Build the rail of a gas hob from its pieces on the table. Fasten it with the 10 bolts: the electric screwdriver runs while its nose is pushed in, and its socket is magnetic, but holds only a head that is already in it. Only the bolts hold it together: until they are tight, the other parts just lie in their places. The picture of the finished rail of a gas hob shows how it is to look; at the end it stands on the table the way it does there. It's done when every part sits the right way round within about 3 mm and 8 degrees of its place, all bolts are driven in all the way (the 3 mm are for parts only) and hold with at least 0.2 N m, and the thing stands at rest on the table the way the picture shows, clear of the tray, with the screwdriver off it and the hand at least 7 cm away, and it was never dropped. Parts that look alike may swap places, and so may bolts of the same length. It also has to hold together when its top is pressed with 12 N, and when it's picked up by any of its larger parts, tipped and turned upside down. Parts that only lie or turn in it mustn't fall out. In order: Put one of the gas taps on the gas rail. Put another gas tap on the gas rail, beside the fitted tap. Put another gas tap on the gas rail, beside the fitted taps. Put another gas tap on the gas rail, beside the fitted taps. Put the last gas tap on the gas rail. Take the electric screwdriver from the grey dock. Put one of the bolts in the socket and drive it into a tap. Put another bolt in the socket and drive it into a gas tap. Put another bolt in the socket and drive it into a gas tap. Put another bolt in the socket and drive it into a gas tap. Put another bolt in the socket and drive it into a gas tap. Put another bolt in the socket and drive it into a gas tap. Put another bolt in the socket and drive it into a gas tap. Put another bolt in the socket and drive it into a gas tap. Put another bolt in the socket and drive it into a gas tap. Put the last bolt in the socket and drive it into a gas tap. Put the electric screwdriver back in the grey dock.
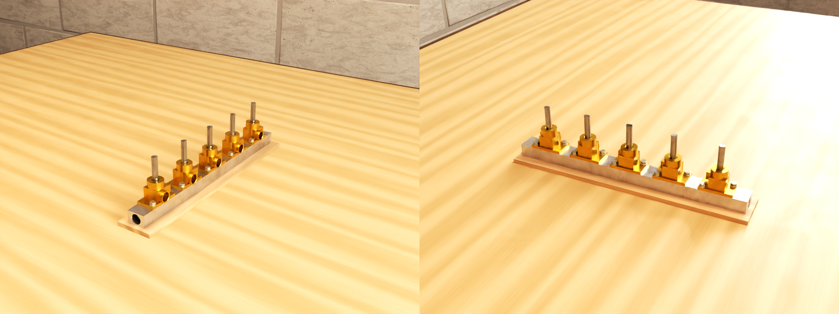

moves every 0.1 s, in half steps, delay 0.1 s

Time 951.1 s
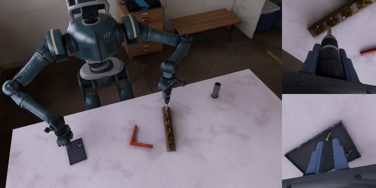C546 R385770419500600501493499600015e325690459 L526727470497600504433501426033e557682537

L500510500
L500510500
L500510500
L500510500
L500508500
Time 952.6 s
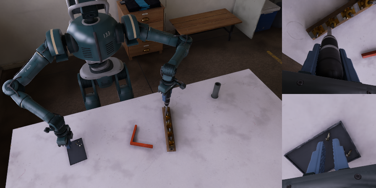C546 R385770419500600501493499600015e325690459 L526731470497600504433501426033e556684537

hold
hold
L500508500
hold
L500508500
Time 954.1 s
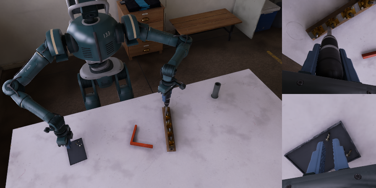C546 R385770419500600501493499600015e325690459 L526732470498600503433501426033e556684537

hold
L500510500
hold
hold
hold
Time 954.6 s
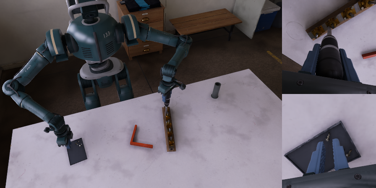C546 R385770419500600501493499600015e325690459 L526732470498600504433501426033e556684537

hold
L500510500
hold
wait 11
R501502498
R501506498502502501500
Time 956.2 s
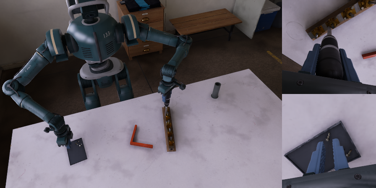C546 R385770419500600500493500600015e325690459 L526732470498600504433501426033e556684537

R500514500502504501500e506498495
R498518499500506500500 Le499510504
R499518498
R501518498500502500500
R502512499500502500500
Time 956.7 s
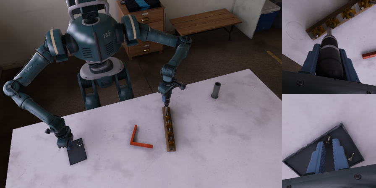C546 R385774419500600501496499600015e326691459 L526732470498600504433501426033e556685537

R500508500500502500492
hold
R500502500
hold
hold
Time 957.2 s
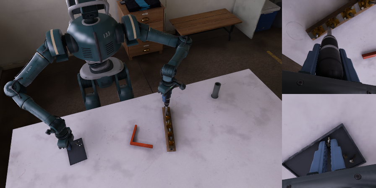C546 R385775419500600501497499600008e327691459 L526732470498600504433501426033e556685537

R502502499
R506502500
R511502499
R514502496
R518502495
R518502495
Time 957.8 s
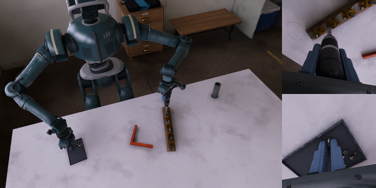C546 R388775418500600501497499600008e329692458 L526732470498600504433501426033e556685537

R514502496
R512500495500500500508
hold
R504500499
R502496499
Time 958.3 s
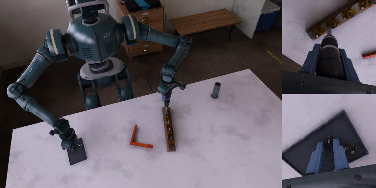C546 R390775418500600501497499600016e331693457 L526732470498600504433501426033e556685537

R501490498
R496486499500512500500
R491486502500530500500
R488490505500544500500
R486494506500552500500
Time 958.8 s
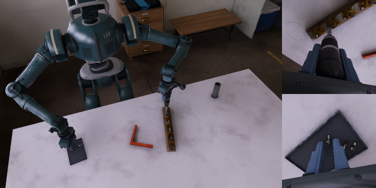C546 R388772418501600501517499599016e328692458 L526732470498600504433501426033e556685537

R486498504502548501500
R491498502502538501500
R496498501500522500500
hold
hold
